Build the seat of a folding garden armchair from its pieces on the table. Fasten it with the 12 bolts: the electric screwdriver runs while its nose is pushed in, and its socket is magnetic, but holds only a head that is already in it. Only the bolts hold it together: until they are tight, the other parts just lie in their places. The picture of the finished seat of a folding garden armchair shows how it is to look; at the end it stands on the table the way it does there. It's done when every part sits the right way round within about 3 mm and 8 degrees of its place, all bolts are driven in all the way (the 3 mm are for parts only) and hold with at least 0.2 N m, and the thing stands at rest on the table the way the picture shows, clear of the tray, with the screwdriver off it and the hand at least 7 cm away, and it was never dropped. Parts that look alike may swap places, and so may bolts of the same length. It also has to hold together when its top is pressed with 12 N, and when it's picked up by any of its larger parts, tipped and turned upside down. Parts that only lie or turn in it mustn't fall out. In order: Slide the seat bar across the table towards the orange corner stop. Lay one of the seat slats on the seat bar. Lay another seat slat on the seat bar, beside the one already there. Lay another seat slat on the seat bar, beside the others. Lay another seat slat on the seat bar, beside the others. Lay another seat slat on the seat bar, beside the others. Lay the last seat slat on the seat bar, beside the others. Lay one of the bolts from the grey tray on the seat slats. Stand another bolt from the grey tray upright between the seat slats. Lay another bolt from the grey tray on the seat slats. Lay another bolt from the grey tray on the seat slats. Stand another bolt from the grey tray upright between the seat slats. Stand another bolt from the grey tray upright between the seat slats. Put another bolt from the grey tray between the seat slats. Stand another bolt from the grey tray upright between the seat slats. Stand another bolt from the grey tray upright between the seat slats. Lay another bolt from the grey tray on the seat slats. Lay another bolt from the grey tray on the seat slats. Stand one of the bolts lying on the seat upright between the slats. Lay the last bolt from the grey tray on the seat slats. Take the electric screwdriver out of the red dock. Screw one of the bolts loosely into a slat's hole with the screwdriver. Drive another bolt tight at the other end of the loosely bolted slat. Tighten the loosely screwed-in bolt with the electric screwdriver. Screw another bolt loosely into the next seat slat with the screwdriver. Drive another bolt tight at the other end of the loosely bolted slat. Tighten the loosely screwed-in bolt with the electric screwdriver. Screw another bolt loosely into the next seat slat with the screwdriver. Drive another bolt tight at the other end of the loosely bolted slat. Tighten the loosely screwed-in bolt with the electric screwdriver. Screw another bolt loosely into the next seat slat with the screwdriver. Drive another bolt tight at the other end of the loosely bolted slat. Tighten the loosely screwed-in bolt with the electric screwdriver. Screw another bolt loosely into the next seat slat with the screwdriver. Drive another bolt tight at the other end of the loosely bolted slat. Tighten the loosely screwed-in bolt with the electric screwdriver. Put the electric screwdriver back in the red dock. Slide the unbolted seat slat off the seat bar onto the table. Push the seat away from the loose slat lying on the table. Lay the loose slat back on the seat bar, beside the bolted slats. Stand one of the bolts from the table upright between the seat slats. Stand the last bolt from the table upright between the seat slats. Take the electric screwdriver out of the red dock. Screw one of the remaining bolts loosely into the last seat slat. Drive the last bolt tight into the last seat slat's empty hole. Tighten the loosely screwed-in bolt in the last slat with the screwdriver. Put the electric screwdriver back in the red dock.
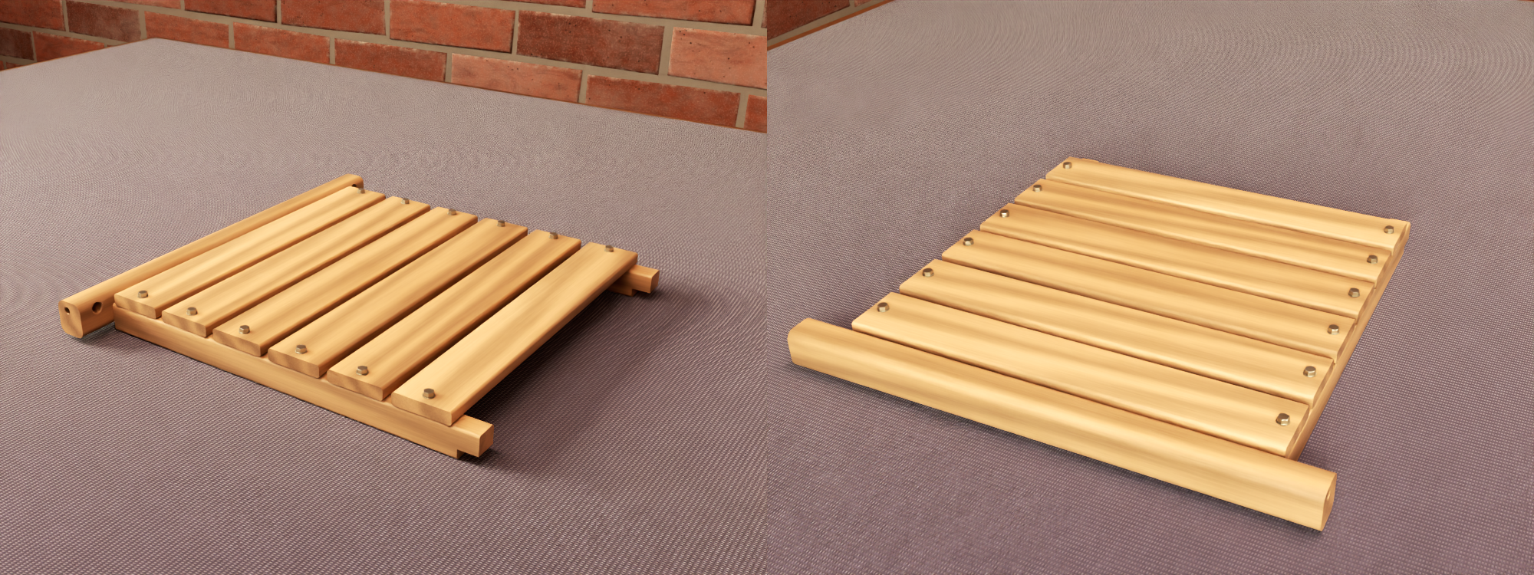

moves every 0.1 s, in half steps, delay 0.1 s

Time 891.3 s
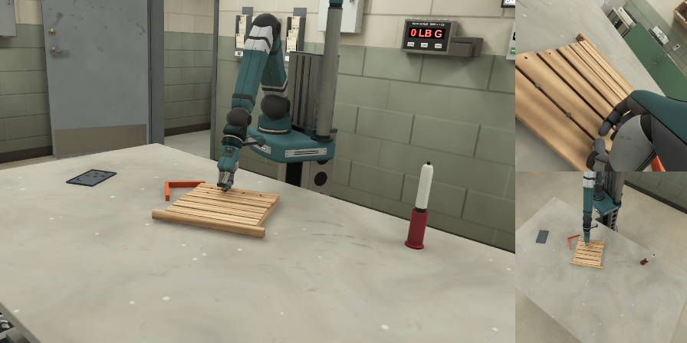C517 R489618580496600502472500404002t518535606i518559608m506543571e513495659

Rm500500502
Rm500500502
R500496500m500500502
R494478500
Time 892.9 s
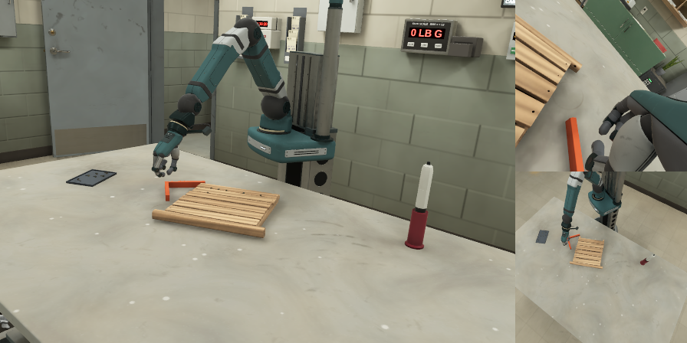C517 R436609582496600504443501418004t517533607i518561608m506543574e495501660

R396496524500516502500
R396498532500516502500
R394500538500516502500
R396504540500516502500
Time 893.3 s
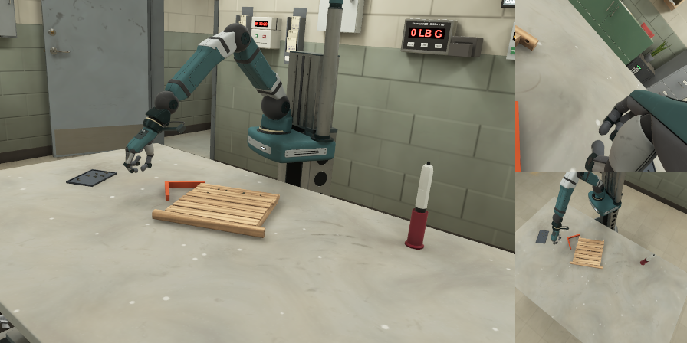C517 R417609587496600504435501424004t517534607i518561608m506543574e488505660

R398506540500516500500
R400508540500516500500
R400508544500516502500
R402506546500514502500
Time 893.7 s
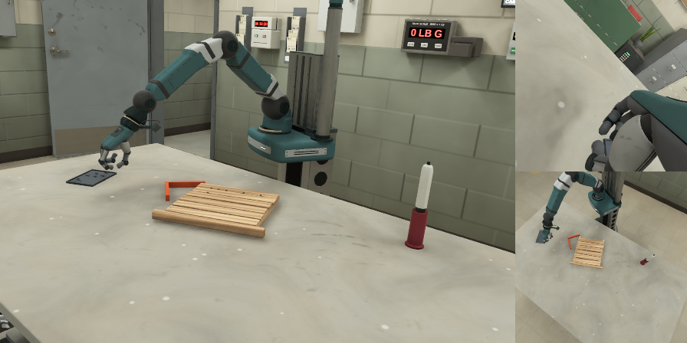C517 R397610595497600505426501432004t517534607i518561608m506543574e478511661

R404504546500514502500
R404510546500514502500i500499500
R408518542500512502500i499500500
R420530532500510502500t500501499i500499499m500500499
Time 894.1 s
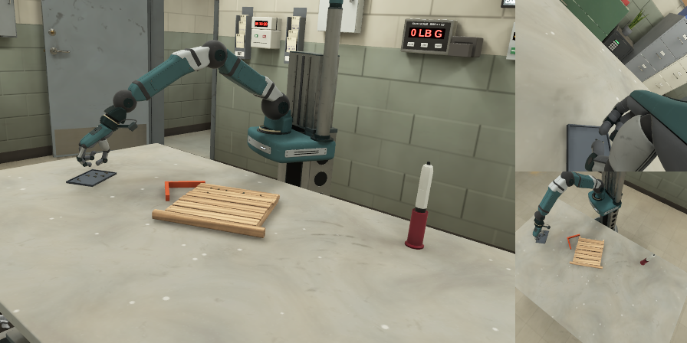C517 R377612604497600506420501440004t518533607i518561608m506543574e469520663

R438536520500506502500m500500498
R454536512500504500500i500499500
R470528506t500501500m500500498
R486516504500502502500
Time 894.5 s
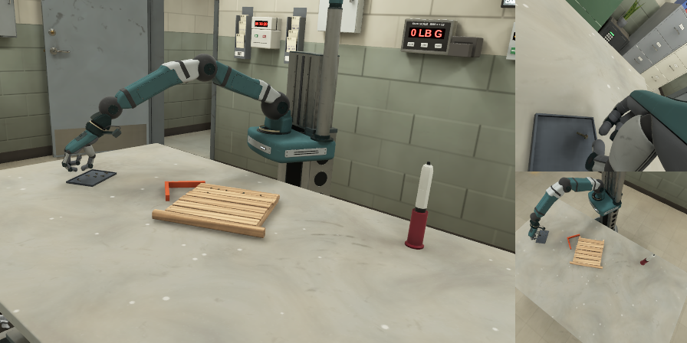C517 R365619607497600506417501444002t518534606i518560607m507543572e461532663

hold
Rm500500499
R500498500500500500500
hold
R500500500i500499500
